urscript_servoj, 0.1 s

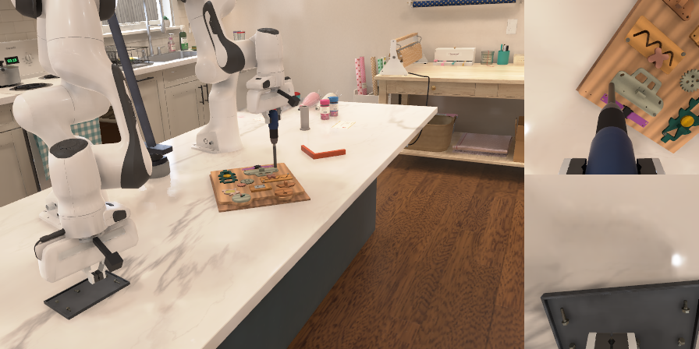R joints -11 20 -21 146 26 16 -42, 417 -624 51, 1 0 -100, -23 -97 0, 2. L joints -7 -16 39 156 16 38 6, 404 166 197, 1 0 -100, -21 -98 0, 35. Camera 1167 -1151 567, -50 80 -35, 86 51 -6
servoj([-0.1889, 0.3492, -0.3634, 2.5488, 0.4477, 0.2880, -0.7344]) # right
rq_move(250) # right
servoj([-0.1215, -0.2857, 0.6741, 2.7149, 0.2862, 0.6705, 0.0994]) # left
rq_move(145) # left

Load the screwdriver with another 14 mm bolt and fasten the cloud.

rq_move(255) # right
servoj([-0.1211, -0.2840, 0.6765, 2.7203, 0.2849, 0.6620, 0.1008]) # left
rq_move(177) # left
